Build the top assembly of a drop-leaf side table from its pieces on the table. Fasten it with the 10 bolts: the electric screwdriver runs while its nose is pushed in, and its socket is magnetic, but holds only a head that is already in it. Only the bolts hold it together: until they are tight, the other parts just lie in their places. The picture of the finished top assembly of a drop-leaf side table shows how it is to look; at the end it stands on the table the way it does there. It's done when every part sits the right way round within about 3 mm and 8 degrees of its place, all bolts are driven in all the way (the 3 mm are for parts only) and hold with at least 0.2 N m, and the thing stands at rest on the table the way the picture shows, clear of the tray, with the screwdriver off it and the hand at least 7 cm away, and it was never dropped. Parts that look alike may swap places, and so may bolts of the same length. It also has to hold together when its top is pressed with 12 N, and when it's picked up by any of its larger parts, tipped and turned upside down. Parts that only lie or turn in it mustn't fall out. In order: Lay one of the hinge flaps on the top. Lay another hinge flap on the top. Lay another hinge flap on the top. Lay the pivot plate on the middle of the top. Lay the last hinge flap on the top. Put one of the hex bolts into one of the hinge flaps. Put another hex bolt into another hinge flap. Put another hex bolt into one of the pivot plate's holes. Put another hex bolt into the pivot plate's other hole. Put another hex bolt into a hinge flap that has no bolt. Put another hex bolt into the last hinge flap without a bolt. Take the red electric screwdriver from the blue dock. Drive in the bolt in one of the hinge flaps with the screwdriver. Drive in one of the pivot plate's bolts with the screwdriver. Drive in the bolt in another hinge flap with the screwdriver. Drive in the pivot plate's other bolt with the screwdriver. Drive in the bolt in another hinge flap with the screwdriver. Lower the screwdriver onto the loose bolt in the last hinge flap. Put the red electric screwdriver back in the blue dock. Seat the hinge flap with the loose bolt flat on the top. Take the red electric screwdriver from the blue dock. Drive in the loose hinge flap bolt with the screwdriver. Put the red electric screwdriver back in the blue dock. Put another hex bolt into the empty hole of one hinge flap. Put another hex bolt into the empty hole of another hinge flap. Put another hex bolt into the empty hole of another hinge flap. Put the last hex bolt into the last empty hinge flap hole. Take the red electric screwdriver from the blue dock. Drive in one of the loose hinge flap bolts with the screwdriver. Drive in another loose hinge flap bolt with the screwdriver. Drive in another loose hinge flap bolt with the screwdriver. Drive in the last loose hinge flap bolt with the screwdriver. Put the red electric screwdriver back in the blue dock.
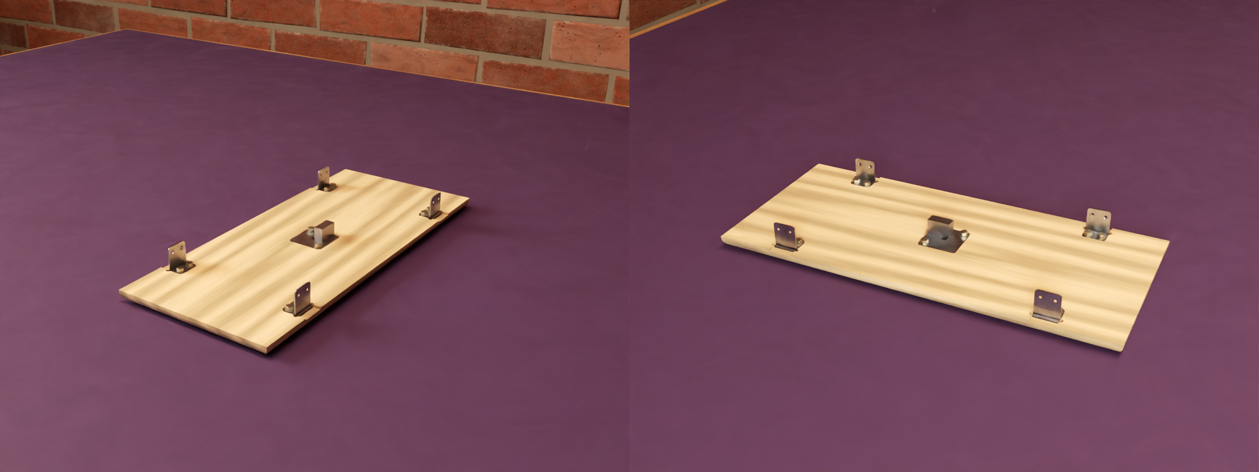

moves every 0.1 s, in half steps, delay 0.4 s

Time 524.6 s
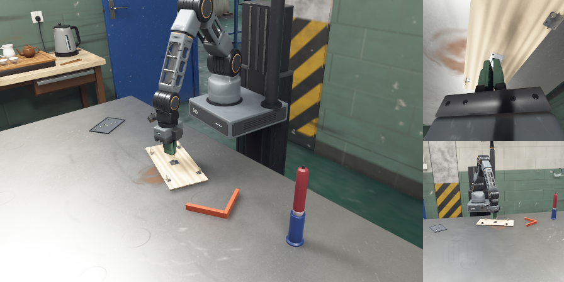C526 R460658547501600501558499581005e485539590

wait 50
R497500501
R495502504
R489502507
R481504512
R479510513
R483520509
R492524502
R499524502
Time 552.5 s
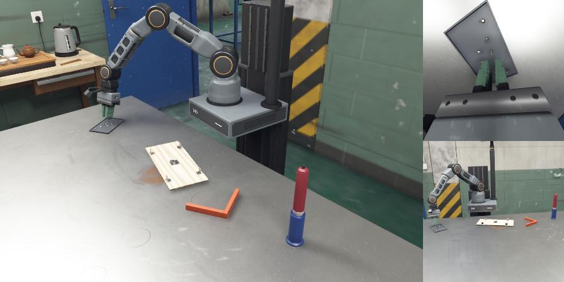C526 R379662638485596478418500558011e447555642

R485520477500498500500
R495516492
R501510498
R501506498
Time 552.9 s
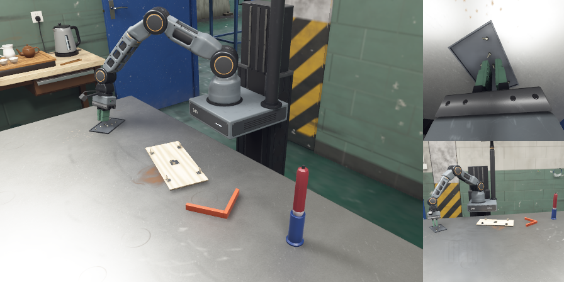C526 R375665631486596478417500556011e444558639

hold
hold
hold
hold
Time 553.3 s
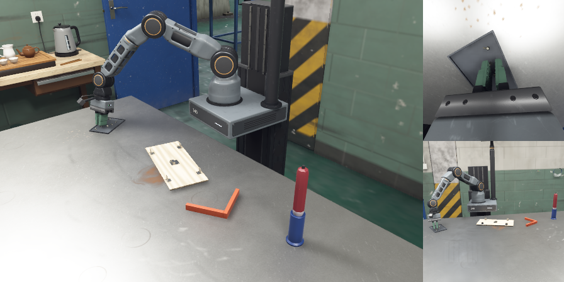C526 R374668629486596478417500555011e442562637

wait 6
R502502501
R502504501
R503504502
hold
hold
R500502500500500500497
hold
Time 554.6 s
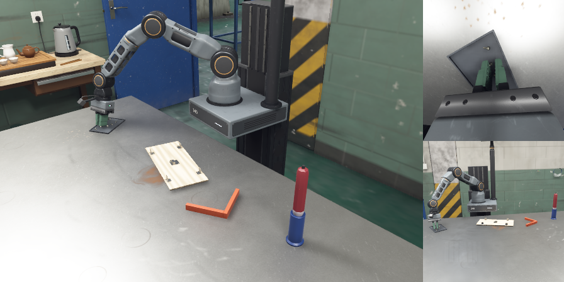C526 R374669629486596478417500555011e442562637

hold
hold
hold
hold
hold
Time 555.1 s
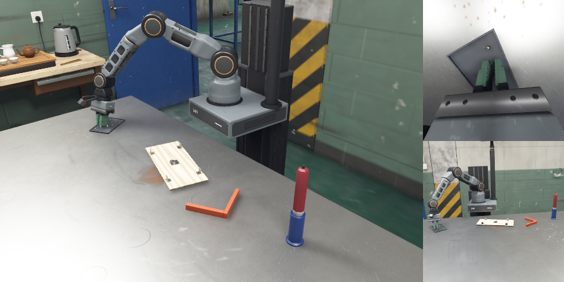C526 R374669629485596478417500555007e442562637

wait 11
R502500501
R502492501
R504482498500498500500
R511478477499482502500
R524480451499460502500
R537484429497444501500
R544488417496436500500
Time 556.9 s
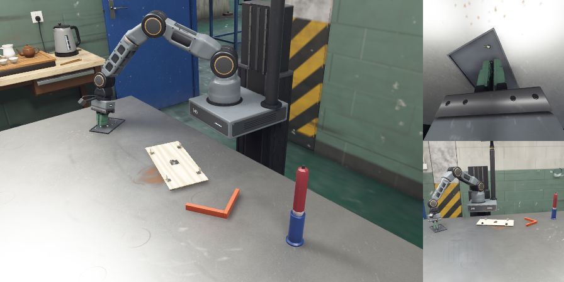C526 R375667629486596478416500555007e443561637

R546492413496432500500
R546494413496432500500
R549496413494432499500
R549496413494432499500
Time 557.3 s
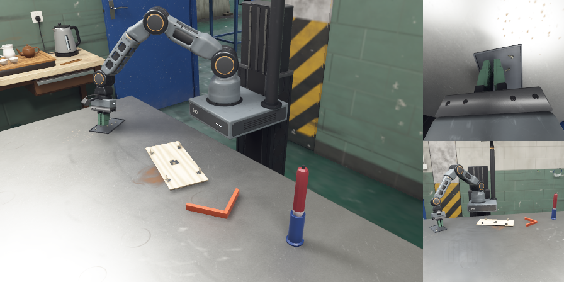C526 R382664616494596472402500520007e445557632

R551494417494432499500
R554490420497432498500
R551492421498432496500
R549496417496432495500
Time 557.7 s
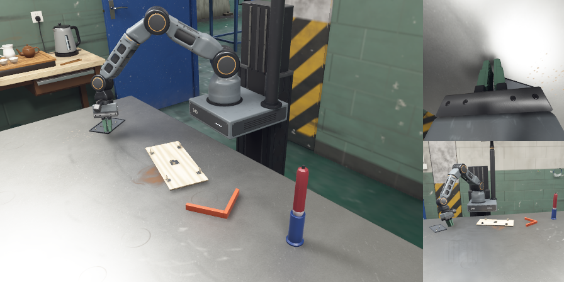C526 R392663597510595470405500469007e447556622

R547498416496432495500
R543494419498432496500
R543494419498432496500
R543494419498432496500
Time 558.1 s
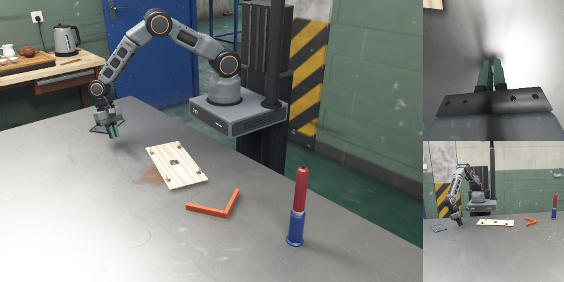C526 R402661582524594475428501431007e448556615

R547496423499434495500
R551496428500432493500
R557498434502432489500
R559496439502434489500
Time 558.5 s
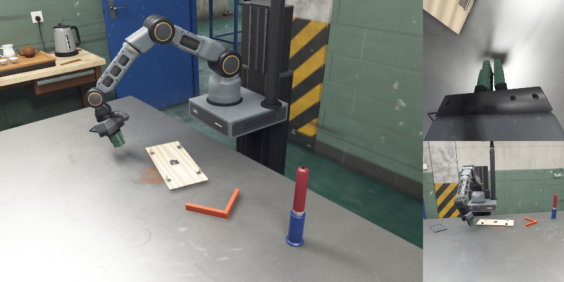C526 R413660562537592492478500403007e452561599

R559498442503434488500
R562498446505434487500
R564498450509436484500
R567496453511436485500
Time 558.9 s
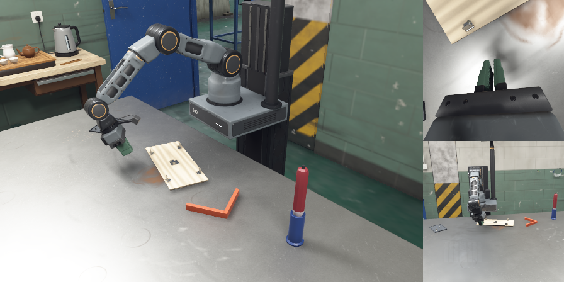C526 R424659548542590513528501404007e457567587

R568496459514436488500
R571494463517436487500
R573494466521436487500
R574496469522436490500
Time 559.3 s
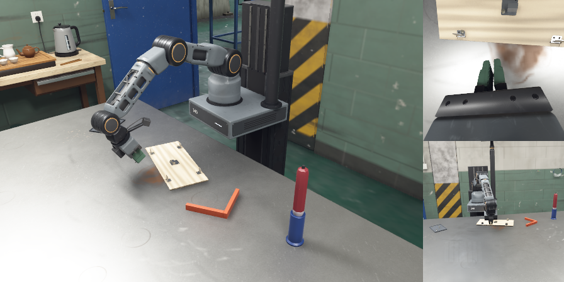C526 R438658537539583539570500429007e465575575

R573496471523436493500
R571496470524436495500
R570496472526438499500
R573496471526438504500
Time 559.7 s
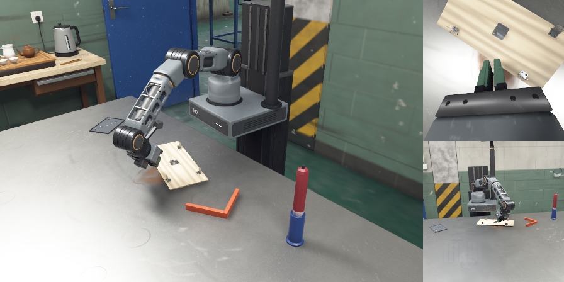C526 R453657529520573565595500470007e477583564

R573496471525438505500
R572498468524436507500
R570498464522436510500
R569500462521438512500
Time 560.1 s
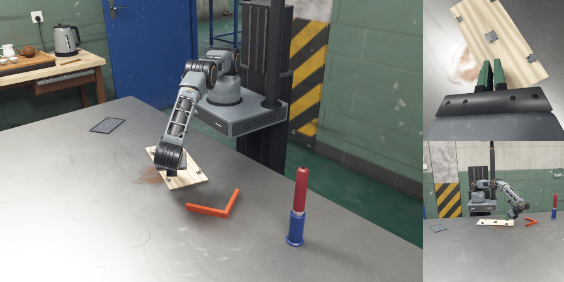C526 R469656522486559580598500518007e494590557

R573498459520438517500
R573498459517436519500
R573496459514436520500
R573496459513436521500
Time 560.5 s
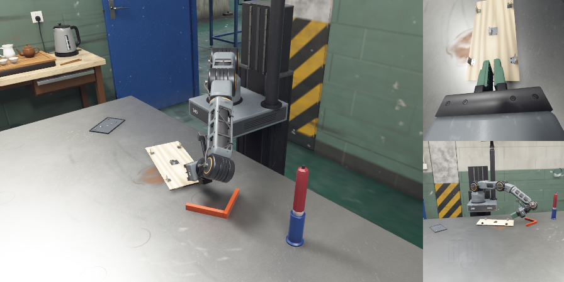C526 R482655516450545574583500556007e507595555

R575498456510436522500
R576500454507438523500
R566508462504448521500
R547520475503462515500
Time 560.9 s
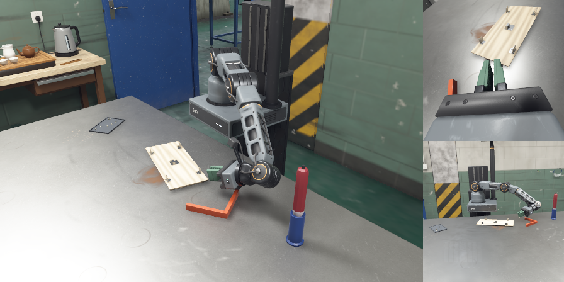C526 R500655505412525541542500591007e528600556

R524522486500480507500
R508516495
R498510499
R498504499500500500500
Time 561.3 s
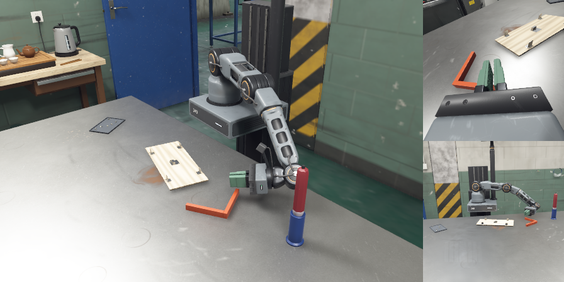C526 R514657497401510505505499600007e539604560

hold
hold
hold
hold
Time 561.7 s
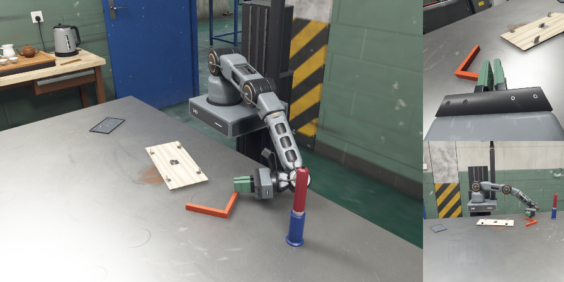C526 R515659496400509503503499600007e540606560

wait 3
R502500501
hold
R502502501
R500504500
R500506500
hold
R500500500
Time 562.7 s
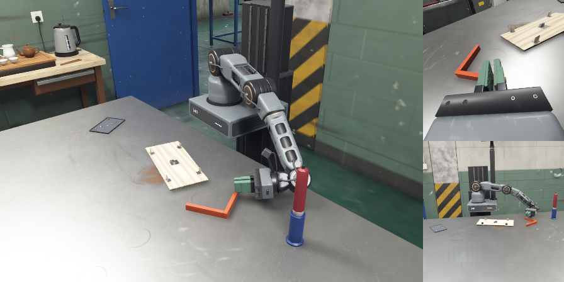C526 R515659496400509503503499600007e540607560

hold
hold
hold
hold
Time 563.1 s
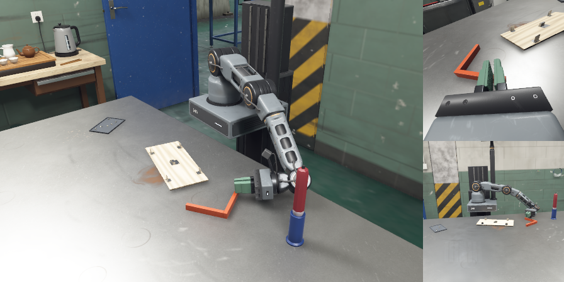C526 R516660496400509503503499600007e540608560

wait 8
R499500502500500500513
hold
hold
hold
hold
R500498500500500496500
R497498501500500488500
R497498501498500476500
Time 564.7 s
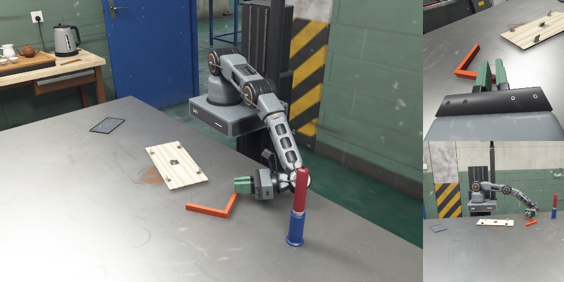C526 R515660496400509503503499600020e540607560

R496498500498500460500
R496498500499500446500
R496500500499500439500
R498500499499498434500
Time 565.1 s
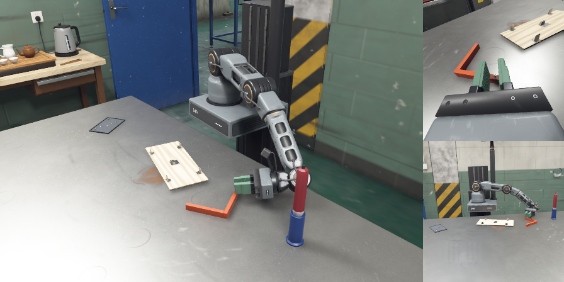C526 R515660496401515503503499600020e540601560

R498500499497498433500
R500502500499498434500
R502502501500496433500
R506504501500496433500
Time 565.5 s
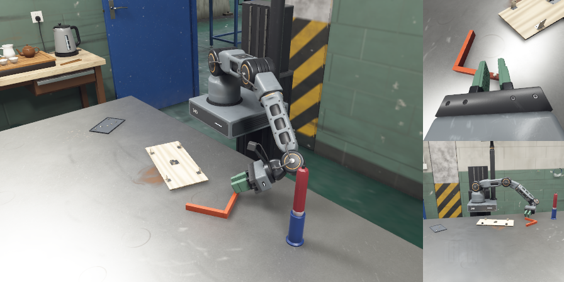C526 R514660496415553502502499600020e535580561

R513506501502496434500
R521508500501496438500
R523510500502496445500
R521508500501496459500
